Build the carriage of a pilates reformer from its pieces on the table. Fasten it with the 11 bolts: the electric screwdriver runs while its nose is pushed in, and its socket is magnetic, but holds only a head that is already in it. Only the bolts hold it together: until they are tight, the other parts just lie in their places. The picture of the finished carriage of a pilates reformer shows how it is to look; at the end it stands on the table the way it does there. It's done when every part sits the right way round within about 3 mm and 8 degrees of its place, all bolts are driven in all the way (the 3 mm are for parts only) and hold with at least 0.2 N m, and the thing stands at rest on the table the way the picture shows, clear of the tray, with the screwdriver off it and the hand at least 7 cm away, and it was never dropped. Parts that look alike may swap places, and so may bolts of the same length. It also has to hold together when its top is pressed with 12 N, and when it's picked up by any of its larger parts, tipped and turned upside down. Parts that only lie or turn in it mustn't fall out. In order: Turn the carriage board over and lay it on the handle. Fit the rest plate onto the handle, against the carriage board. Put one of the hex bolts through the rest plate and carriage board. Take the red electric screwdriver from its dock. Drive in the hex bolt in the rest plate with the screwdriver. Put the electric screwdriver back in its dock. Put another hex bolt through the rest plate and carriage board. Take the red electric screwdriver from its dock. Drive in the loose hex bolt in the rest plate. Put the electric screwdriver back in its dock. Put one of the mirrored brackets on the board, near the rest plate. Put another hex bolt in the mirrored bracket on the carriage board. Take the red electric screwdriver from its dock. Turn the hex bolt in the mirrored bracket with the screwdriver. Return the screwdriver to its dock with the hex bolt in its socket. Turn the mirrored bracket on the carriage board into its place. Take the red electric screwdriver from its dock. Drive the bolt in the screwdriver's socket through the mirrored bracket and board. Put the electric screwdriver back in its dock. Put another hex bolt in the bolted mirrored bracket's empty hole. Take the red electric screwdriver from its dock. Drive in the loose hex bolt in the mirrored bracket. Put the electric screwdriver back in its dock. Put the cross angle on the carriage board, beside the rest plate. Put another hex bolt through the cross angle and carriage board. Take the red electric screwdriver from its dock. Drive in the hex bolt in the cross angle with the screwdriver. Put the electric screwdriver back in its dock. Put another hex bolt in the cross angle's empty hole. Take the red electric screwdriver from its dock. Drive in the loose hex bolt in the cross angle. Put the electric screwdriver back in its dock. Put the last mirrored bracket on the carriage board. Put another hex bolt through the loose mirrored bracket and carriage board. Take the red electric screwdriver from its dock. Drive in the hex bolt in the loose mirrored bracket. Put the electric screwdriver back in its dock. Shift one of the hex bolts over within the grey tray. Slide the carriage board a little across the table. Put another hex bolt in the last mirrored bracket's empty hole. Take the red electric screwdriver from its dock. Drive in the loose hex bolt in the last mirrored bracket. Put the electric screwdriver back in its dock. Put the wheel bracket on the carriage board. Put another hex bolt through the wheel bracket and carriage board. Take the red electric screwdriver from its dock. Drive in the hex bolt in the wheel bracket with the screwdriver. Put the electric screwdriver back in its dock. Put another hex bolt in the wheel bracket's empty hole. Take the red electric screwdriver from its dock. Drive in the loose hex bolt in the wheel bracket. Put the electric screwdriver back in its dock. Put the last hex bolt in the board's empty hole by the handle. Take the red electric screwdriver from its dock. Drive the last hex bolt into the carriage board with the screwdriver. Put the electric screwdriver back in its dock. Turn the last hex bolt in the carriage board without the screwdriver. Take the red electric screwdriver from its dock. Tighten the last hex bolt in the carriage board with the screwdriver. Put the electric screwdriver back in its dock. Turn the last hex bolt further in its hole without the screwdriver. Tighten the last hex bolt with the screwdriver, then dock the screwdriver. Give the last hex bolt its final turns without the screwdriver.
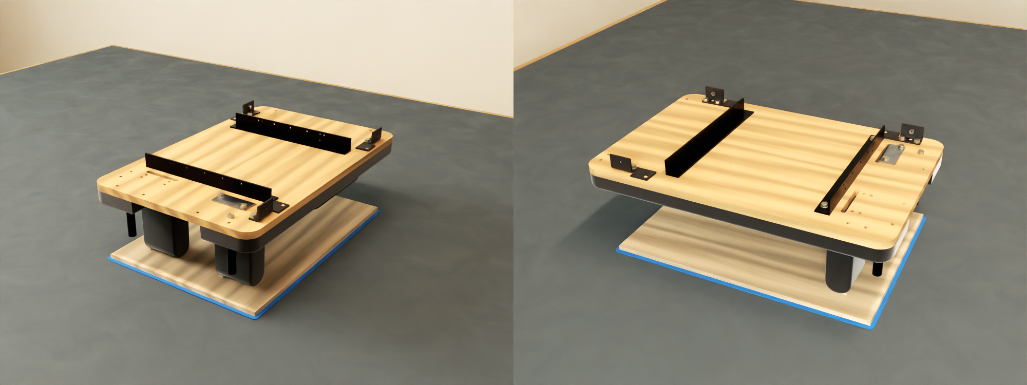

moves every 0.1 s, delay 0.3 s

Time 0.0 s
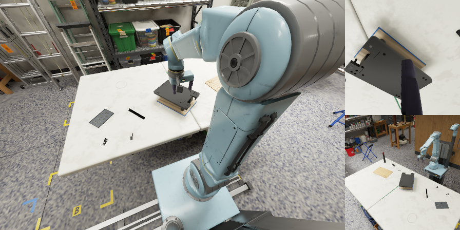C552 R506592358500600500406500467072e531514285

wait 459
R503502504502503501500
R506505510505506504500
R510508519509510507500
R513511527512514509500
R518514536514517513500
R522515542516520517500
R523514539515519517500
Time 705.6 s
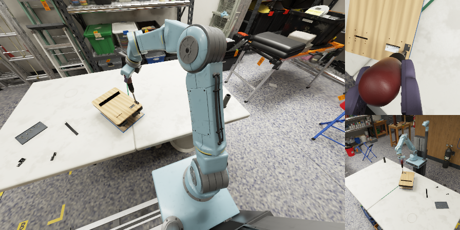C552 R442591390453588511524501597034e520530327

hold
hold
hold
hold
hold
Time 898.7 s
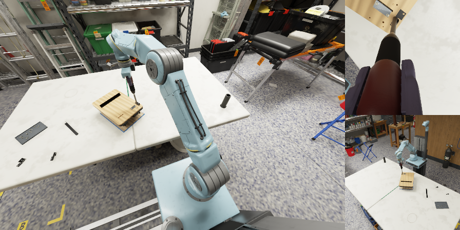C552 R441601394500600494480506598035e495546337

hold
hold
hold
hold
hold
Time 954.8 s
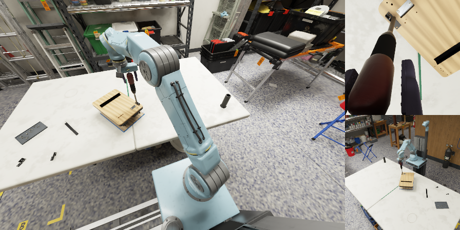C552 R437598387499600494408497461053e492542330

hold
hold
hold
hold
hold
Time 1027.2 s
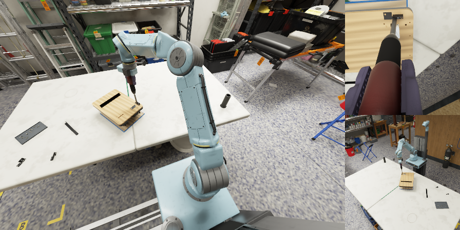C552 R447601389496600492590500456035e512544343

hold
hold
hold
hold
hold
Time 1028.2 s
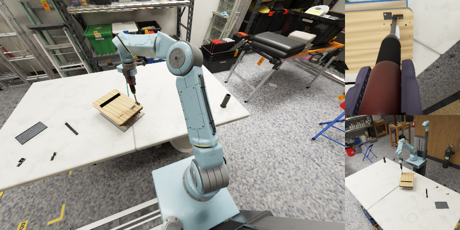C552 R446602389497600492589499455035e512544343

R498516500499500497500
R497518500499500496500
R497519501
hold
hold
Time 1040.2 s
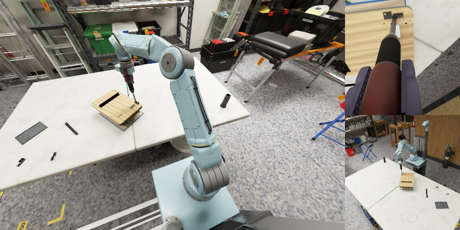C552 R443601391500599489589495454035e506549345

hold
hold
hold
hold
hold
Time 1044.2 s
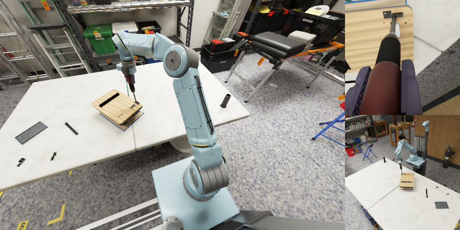C552 R445601391496599489589498454035e509547345

hold
hold
hold
R502503500
hold
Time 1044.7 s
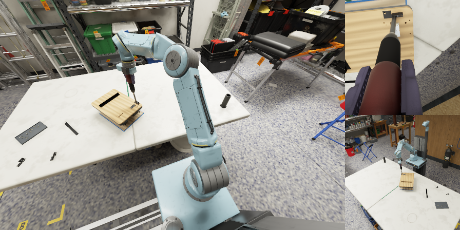C552 R445601391496599489589498454035e509547345

hold
hold
hold
R502503499
hold
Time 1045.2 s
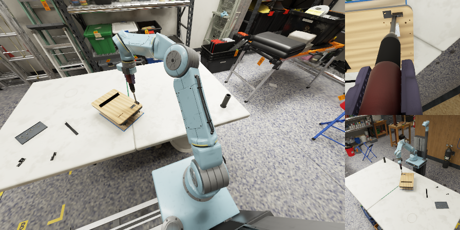C552 R445601391496599489589499454035e510547345

R502502500500500498500
R501502500
R501501500
hold
R502502500500500499500
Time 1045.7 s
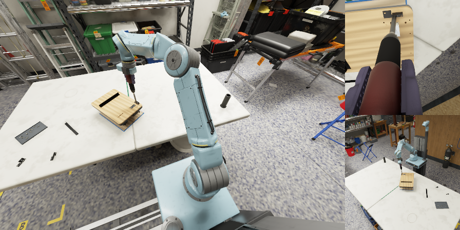C552 R445601391495599489589499454035e510547345

R502502500
hold
hold
hold
hold
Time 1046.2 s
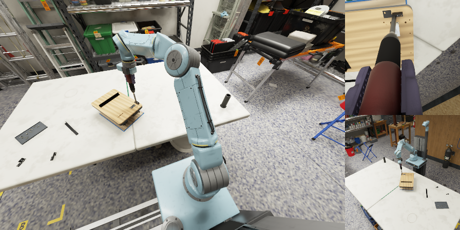C552 R445601391495599489589499454035e510547344

hold
hold
hold
R501501500
hold
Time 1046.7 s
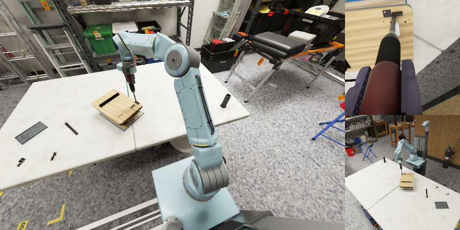C552 R445601391495599488589499454035e510547345

hold
hold
R501500500
hold
hold
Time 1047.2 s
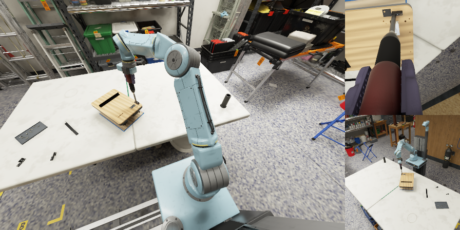C552 R445601391495599488589499454035e510547345

hold
hold
hold
hold
hold
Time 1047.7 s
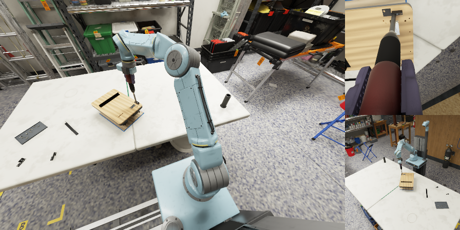C552 R445601390495599488589499454034e510547345

hold
R502501501
hold
hold
hold
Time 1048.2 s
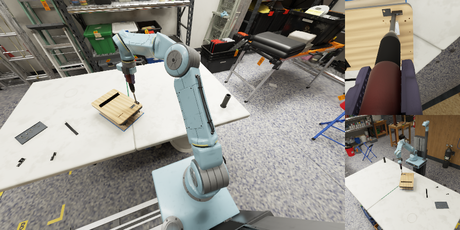C552 R445601390495599488589499454035e510547344

hold
hold
hold
hold
hold
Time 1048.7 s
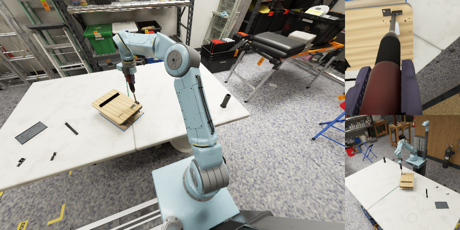C552 R445601390495599488589499454035e510547345

hold
hold
hold
hold
hold
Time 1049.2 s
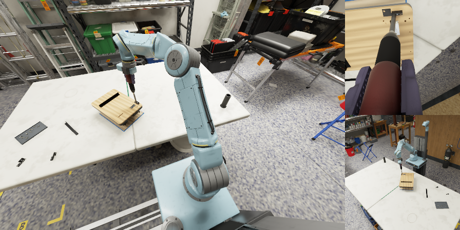C552 R445601390495599488589499454035e510547344

hold
hold
hold
hold
hold
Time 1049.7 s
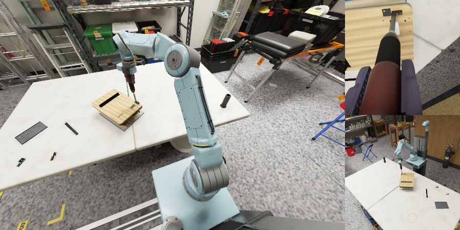C552 R445601390495599488589499454035e510547345

hold
hold
hold
hold
hold
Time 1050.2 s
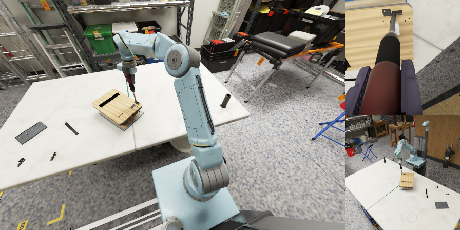C552 R445601391494599488589499454035e510547345

hold
hold
hold
hold
hold
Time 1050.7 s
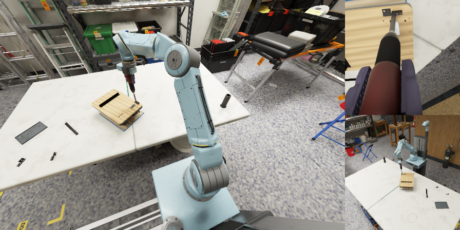C552 R445601390495599488589499454035e510547345

hold
hold
hold
hold
hold
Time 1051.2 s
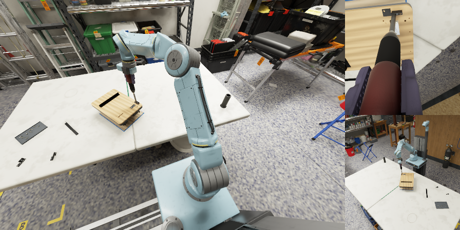C552 R445601390495599488589499454035e510547345

hold
hold
hold
hold
hold
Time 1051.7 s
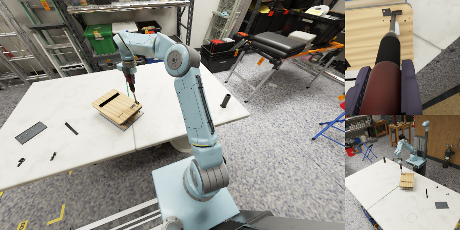C552 R445601390495599488589499454035e510547345

R501501500502500497500
hold
R502501501
hold
hold
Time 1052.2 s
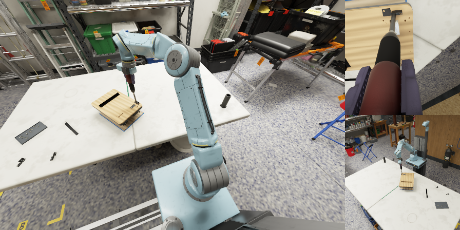C552 R445601390495599488589499454035e510547344

hold
hold
hold
hold
hold
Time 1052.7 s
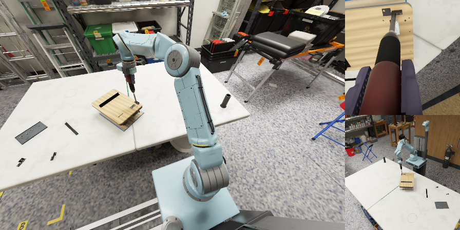C552 R445601390494599488589499454035e510547345

hold
hold
hold
hold
hold
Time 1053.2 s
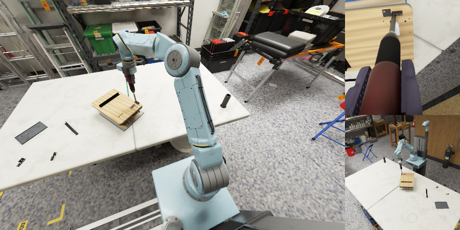C552 R445601390495599489589499454035e510547344

hold
hold
hold
hold
hold
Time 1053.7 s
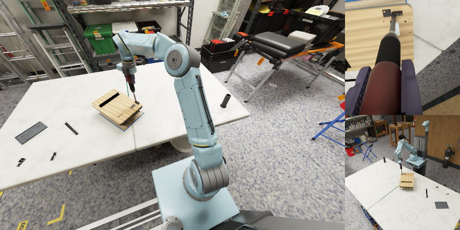C552 R445601391495599489589499454035e510546344

hold
hold
hold
hold
hold
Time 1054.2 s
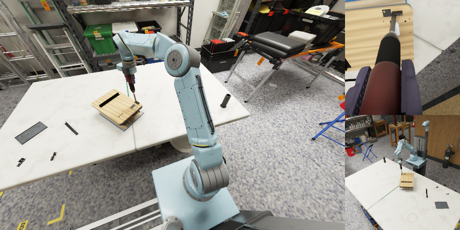C552 R445601391495599488589499454035e510546344

hold
hold
hold
hold
hold
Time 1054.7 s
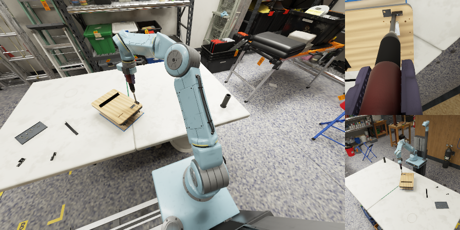C552 R445601391495599489589499454035e510546344

hold
hold
hold
hold
hold
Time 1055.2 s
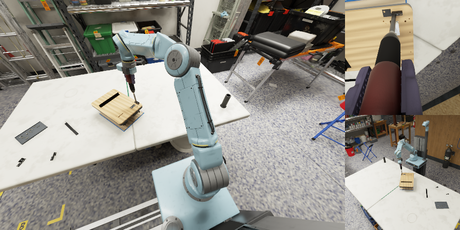C552 R445601391495599488589499454035e510546344

hold
hold
hold
hold
R502499500
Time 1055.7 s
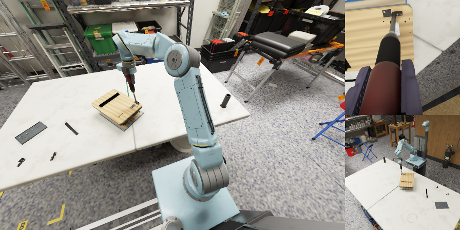C552 R445601391495599489589499454035e510546344

hold
hold
hold
hold
hold
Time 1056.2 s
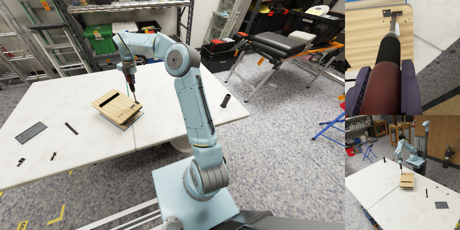C552 R445601391495599489589500454035e511546344

hold
hold
hold
hold
hold
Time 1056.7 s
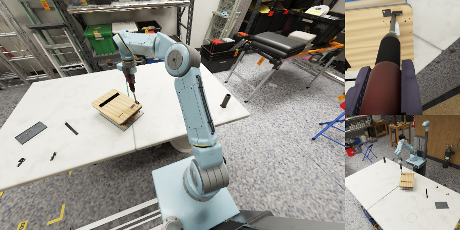C552 R445601390494599488589500454035e511546344

hold
hold
hold
hold
hold
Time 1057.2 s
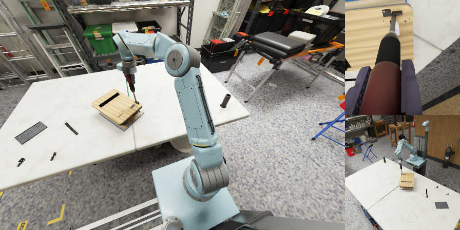C552 R445601390495599488589500454035e511546344

hold
hold
hold
hold
hold
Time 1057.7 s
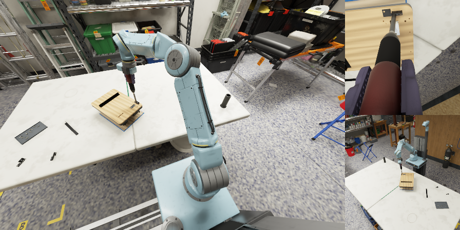C552 R445601390495599488589500454035e511546344

R502499500
R502498500
hold
hold
hold
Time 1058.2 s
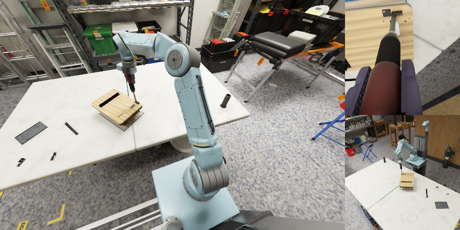C552 R445601390495599489589500454035e511546344

hold
hold
hold
hold
hold
